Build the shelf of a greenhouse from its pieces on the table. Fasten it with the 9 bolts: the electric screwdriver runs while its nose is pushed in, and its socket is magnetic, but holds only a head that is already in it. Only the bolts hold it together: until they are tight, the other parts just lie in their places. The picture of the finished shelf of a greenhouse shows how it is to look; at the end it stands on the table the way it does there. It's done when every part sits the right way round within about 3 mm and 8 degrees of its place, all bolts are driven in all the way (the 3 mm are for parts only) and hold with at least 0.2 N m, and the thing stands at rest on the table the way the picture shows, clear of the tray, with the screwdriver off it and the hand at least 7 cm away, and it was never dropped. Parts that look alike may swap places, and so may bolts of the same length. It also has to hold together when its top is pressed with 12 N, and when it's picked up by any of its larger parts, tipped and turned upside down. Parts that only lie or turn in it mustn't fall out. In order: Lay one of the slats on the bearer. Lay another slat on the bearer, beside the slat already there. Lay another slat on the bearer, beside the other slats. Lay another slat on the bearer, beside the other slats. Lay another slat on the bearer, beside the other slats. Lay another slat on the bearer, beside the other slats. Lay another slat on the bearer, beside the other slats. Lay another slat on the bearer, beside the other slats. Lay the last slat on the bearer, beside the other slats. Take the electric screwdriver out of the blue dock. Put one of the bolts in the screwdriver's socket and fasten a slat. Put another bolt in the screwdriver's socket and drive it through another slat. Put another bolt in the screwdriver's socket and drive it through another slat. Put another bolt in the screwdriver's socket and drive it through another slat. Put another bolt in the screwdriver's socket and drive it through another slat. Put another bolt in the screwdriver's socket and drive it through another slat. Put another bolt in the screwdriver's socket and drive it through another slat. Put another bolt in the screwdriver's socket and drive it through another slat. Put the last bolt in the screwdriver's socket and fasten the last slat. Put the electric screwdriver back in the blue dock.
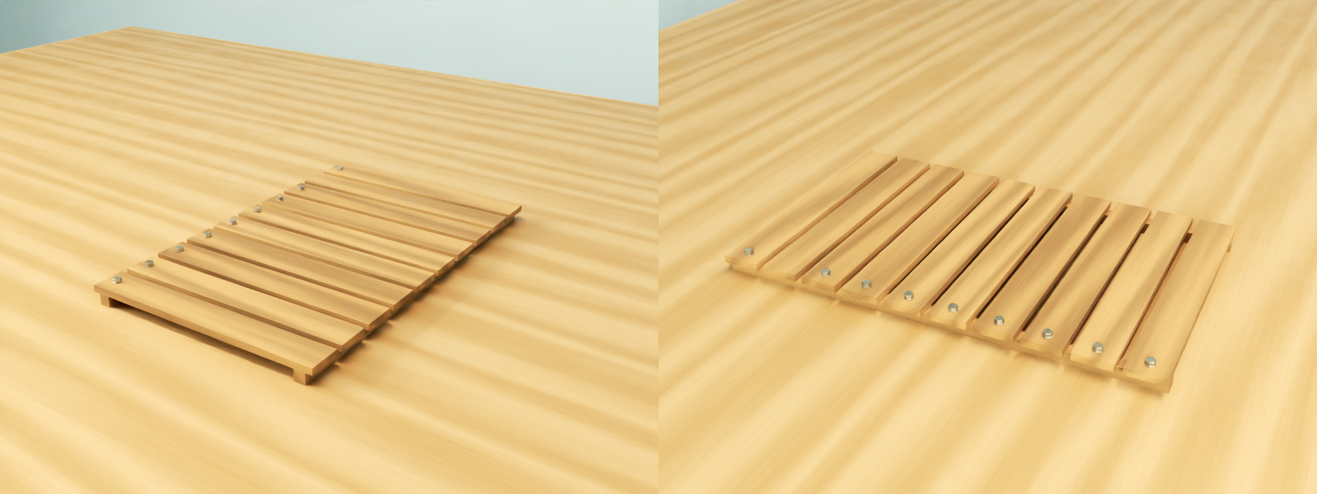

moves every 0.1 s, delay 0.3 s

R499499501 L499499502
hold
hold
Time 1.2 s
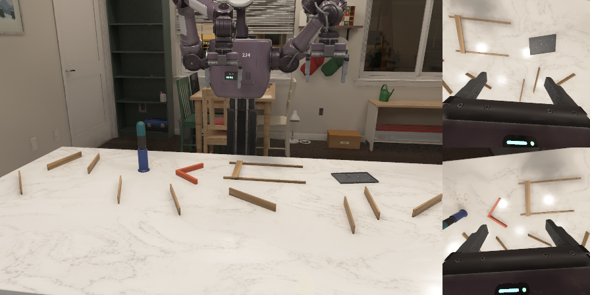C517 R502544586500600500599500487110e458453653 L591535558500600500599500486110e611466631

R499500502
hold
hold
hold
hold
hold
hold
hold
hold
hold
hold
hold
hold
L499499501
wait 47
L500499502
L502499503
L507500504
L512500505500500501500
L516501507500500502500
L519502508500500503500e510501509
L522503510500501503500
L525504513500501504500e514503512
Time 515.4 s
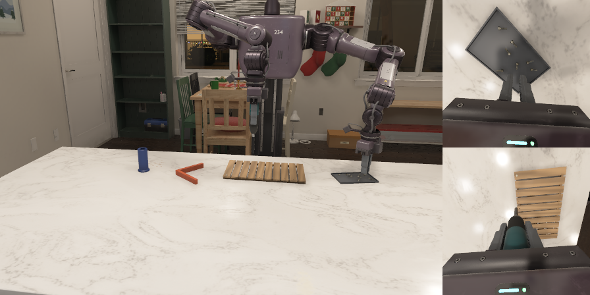C517 R529571554500600500514500599033e479477604 L636621560500600501571500571012e670518617

L500505502
L500503501
hold
L499501501
hold
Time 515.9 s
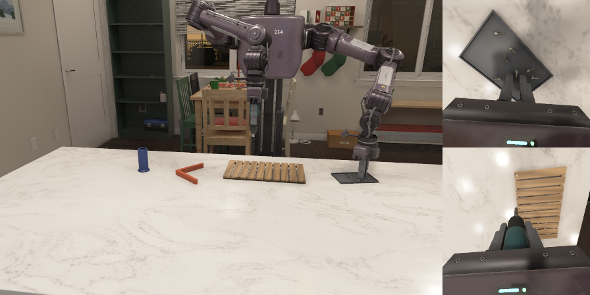C517 R529571554500600500514500599033e479477604 L635625561500600501571500571012e669520617

L499501502
L499501501499500500497
hold
hold
L500500501500500500508
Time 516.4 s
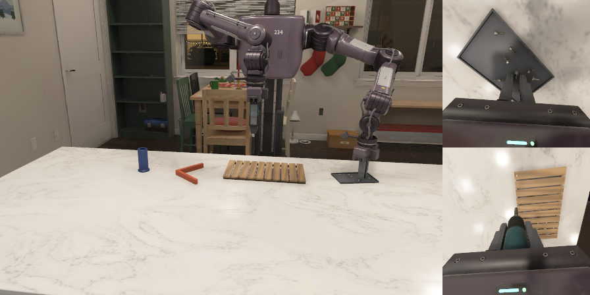C517 R529571554500600500514500599033e479477604 L635627561500600501571500571012e669521617

L499500501500500500497
hold
hold
hold
L499500501500500500497
L499500501500500500497
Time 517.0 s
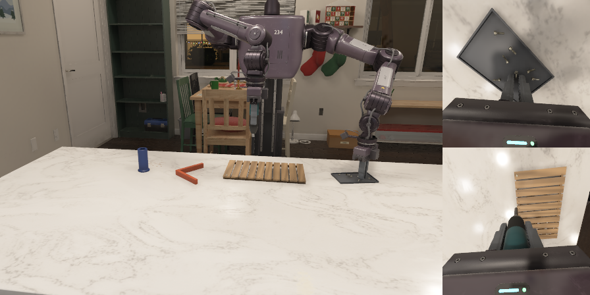C517 R529571554500600500514500599033e479477604 L635627561500600500571500571009e669521617

hold
hold
hold
hold
hold
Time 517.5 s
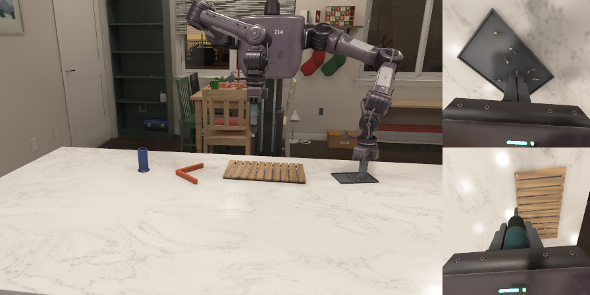C517 R529571554500600500514500599033e479477604 L635627561500600500571500571003e669521617

L499500502500500500508
hold
hold
hold
hold
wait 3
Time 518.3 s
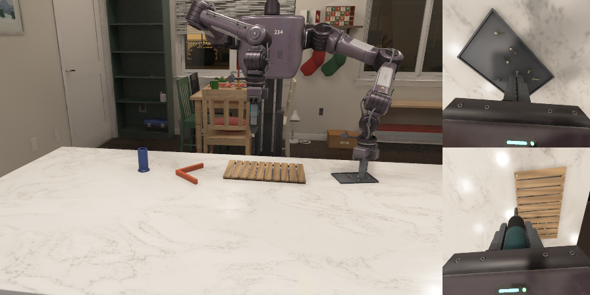C517 R529571554500600500514500599033e479477604 L635627561500600500571500571002e669521617

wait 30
L499497501500501500500
L498491502500503500500
R498498502 L495483501500510500500
R498498502 L491477501500520500500
L484476501500532500500
L478477501500543500500e495492489
